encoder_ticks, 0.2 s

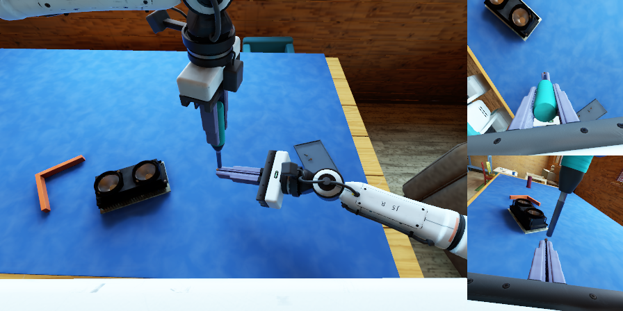R joints 31 41 -70 99 -72 15 -76, 438 28 86, 32 88 -35, 95 -29 12, 2. L joints 101 18 -97 95 -80 86 145, 439 33 253, 0 1 -100, 94 -34 -1, 33. Torso joints 409. Base. Head 0 56. Camera 141 0 605, 56 0 -83, 0 -100 0
2397,2511,1256,3171,1230,2221,1184,2,3200,2249,947,3123,1140,3026,3703,33,409,0,0,2048,2047,2685

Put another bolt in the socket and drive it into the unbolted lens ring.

2306,2479,1362,3143,1334,2273,1087,0,3201,2249,948,3123,1141,3028,3703,0,409,0,0,2048,2047,2684
